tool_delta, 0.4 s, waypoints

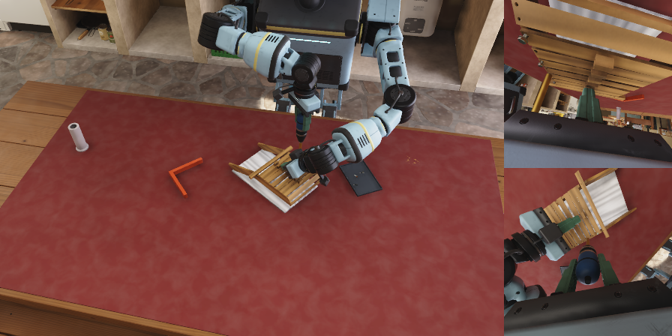R 130 987 1093, -1 100 -1, -45 0 89, 36. L 77 1132 1041, -49 69 53, -73 0 -68, 0. Base. Camera 1241, -2 74 67, 100 3 0

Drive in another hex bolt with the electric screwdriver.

R500500506500499500490 L506499506501501500500
